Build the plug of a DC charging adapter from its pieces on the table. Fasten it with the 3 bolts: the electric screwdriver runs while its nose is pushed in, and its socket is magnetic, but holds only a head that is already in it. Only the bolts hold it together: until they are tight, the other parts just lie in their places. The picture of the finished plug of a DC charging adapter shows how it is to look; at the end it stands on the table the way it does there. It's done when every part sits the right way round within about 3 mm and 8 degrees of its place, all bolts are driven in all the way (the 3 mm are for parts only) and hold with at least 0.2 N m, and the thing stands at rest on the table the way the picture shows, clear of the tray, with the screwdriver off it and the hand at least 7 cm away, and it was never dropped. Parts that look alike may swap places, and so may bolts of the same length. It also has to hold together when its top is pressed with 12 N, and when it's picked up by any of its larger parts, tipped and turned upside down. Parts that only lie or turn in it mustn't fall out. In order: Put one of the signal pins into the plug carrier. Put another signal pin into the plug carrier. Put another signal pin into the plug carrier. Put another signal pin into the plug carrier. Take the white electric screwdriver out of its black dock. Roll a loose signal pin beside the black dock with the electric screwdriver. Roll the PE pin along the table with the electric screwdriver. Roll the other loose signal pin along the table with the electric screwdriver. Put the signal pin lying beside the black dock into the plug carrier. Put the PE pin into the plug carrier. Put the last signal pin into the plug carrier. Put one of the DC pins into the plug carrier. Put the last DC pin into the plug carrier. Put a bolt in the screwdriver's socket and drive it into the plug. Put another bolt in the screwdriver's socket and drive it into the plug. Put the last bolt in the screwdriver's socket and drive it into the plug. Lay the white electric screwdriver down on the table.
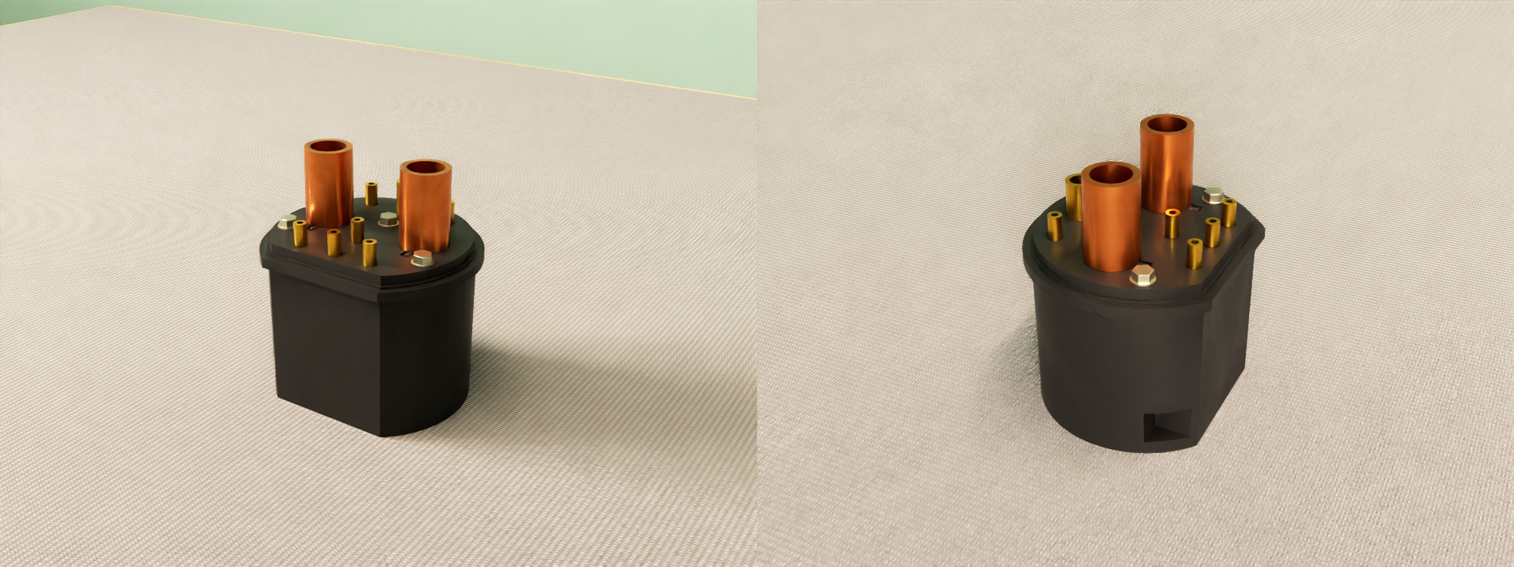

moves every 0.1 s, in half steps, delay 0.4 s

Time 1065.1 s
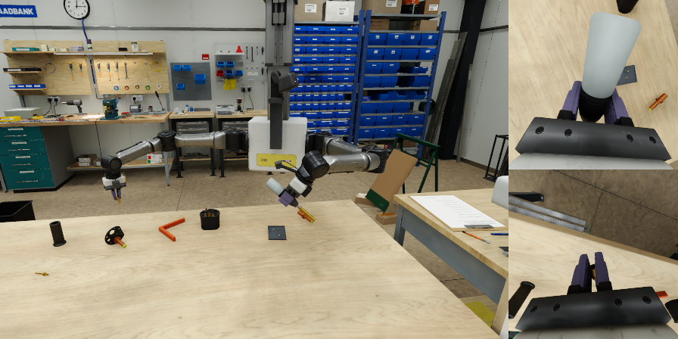C519 R322650593501600501581499559010e375589653 L524612503447582522535498594038e616584536

B431483528
B432484528
B434486527
B435489525
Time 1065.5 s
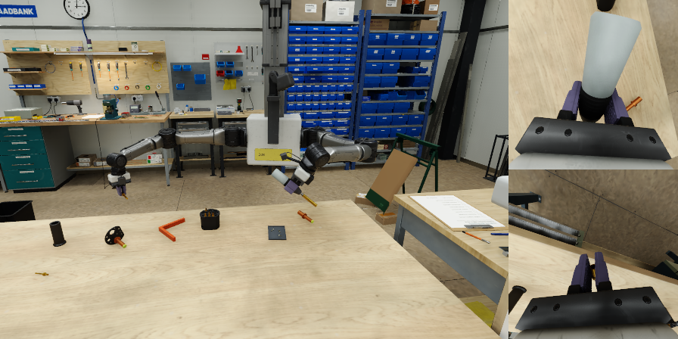C519 R323650606501600501576498565010e371589669 L532612532445582517528498596038e620584571

B438490524
B443491523
B449494521
B455496518
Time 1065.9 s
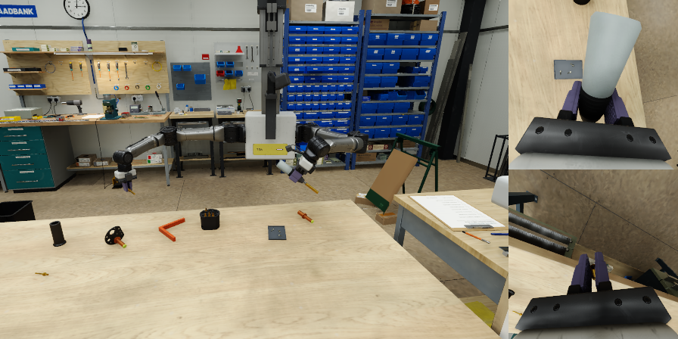C519 R325650619501600501570498571010e368589687 L539613563444582513519498598038e624584609

R503498494 B462496515
B470497512
B477499509
B485500506
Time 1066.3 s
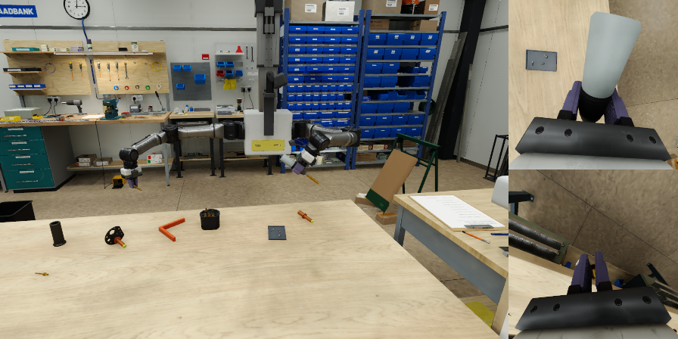C519 R328650631501600501565498576010e366589701 L546613589443582509513498599038e627584642

hold
hold
hold
hold
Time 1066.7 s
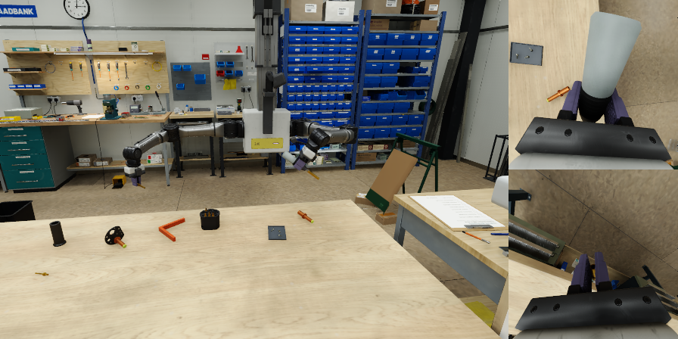C519 R330650637501600501563498578010e365589709 L549613603443582507510498600038e628584660

hold
hold
hold
hold
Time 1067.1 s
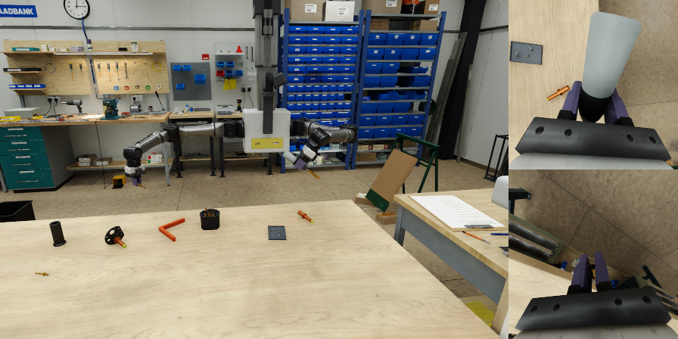C519 R331650636501600501562499578010e365589710 L549612603443582507509498600038e628584662

hold
hold
hold
hold
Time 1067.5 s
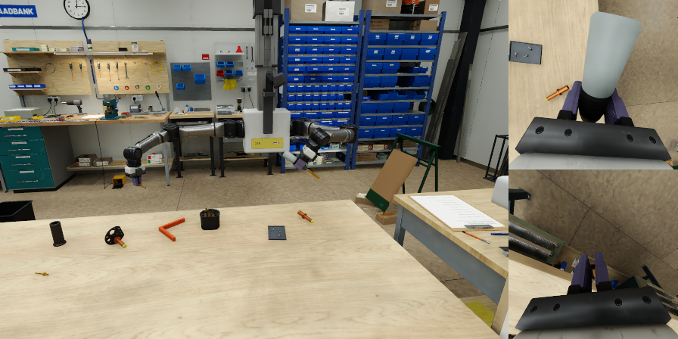C519 R331650637501600501562499578010e365589710 L549613603443582507509498600038e628584662

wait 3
R502498499
R510494494502496503500
R522490490504490507500
R539482483510484513500
R553476475512478518500
